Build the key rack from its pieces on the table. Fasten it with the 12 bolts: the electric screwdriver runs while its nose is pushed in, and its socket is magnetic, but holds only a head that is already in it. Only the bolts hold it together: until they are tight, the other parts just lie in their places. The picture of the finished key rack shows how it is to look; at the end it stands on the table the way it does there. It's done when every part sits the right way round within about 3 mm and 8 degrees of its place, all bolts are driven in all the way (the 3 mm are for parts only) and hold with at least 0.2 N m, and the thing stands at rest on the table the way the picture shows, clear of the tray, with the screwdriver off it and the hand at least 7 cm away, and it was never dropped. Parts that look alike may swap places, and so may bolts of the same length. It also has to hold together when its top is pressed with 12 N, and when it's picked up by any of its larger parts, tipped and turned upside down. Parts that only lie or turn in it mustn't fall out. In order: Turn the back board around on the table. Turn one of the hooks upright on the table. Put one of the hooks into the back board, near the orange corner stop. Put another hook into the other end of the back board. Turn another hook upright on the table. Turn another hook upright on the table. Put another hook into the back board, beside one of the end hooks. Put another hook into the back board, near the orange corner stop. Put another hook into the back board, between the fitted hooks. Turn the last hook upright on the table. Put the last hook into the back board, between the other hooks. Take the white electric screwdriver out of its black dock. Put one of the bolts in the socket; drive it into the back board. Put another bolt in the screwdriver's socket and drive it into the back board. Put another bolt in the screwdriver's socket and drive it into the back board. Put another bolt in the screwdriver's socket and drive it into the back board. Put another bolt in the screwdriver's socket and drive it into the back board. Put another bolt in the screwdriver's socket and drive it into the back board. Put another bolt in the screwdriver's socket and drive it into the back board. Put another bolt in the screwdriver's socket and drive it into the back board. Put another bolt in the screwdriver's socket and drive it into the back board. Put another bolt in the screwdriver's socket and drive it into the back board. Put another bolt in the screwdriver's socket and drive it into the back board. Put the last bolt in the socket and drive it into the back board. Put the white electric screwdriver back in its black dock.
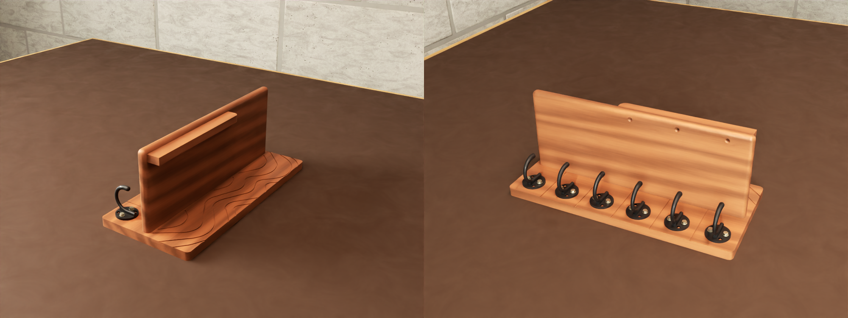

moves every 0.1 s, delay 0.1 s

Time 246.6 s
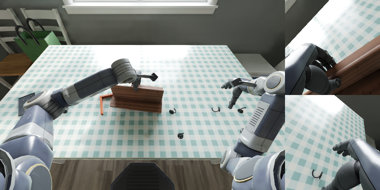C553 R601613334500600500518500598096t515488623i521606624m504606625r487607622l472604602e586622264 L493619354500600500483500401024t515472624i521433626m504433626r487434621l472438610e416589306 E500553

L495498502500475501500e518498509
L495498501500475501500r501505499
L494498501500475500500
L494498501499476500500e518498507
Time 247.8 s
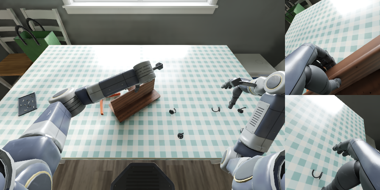C553 R601612334500600500518500598096t515488623i521606624m504606625r487607622l472604602e586622264 L489624356500600500558500418024t515472624i521434626m504433626r488434622l472438610e432591311 E500553

L499503499
L499500499
Lr500506498
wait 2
L499500498
hold
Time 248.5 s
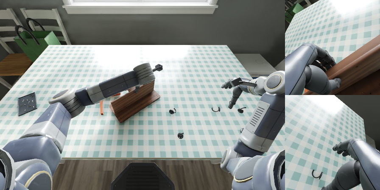C553 R601612334500600500518500598096t515488623i521606624m504606625r487607622l472604602e586622264 L489626357500600500558500418024t515472624i521433626m504433626r487434622l472438610e432592310 E500553

L499501499t501471490i500517495m500509497r501505499
Lt500487497i500508498m500504499r500502499
Lt500501500i500499500m500499500r500499500
Lt500501500i499498500m500498500r500498500l500498500
Lt500502500i500497500m500497500r500497500l500496500
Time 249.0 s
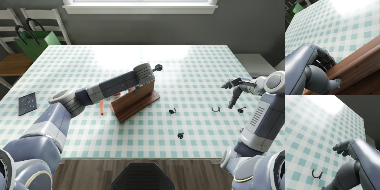C553 R601612335500600500518500598096t515488623i521606624m504606625r487607622l472604602e586622264 L489626357500600500558500418027t515474625i521432626m504432626r487433622l472438610e432592311 E500553

Lt500503500i500496500m500496500r500496500l500495500
Lt500509500i500492500m500492500r500491500l500487500
Lt500515499i500486499m500486499r500485500l499482500
Li500490499m500489499r500489500l500483499
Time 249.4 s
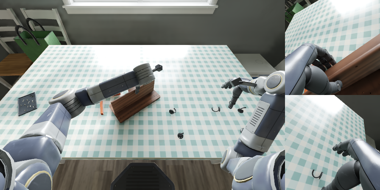C553 R601612335500600500518500598096t515488623i521606624m504606625r487607622l472604602e586622264 L489627357500600500558500418040t515480625i521425626m504425626r487425622l472427610e432592310 E500553

Lt500507500i500494500r500494500
Lm500499500
Ll501499500
hold
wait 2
